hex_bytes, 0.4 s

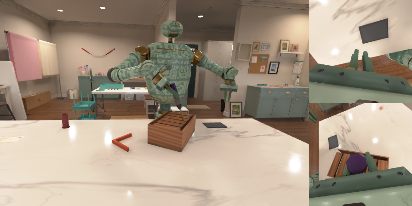R 125 146 840, 76 65 -6, -7 0 -100, 30. L 537 229 1116, -1 100 0, -93 -1 38, 13. Base. Camera 417, 1 23 97, 100 -2 0

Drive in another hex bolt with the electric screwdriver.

8239C17AD7EE77A810FF1800800800800800800E15800800800
